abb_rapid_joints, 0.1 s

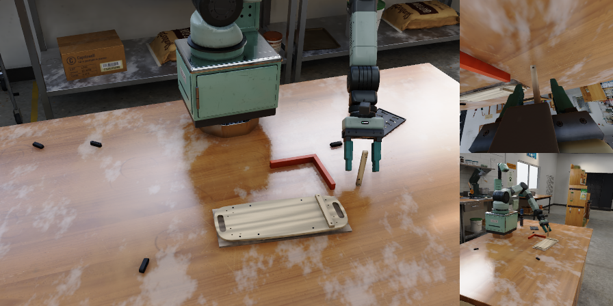R joints -89 73 -45 115 -85 0 -3, 393 234 817, 63 -23 -74, 34 94 0, 56. Camera 1178 -361 1541, -77 24 -59, 30 95 0
MoveAbsJ [-89.1,73.2,-45.1,115.2,-84.6,-0.4,-3.2], vmax, fine, tool0;
g_MoveTo 56.3;

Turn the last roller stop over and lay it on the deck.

MoveAbsJ [-92.7,77.1,-44.2,114.5,-78.1,7.6,-4.2], vmax, fine, tool0;
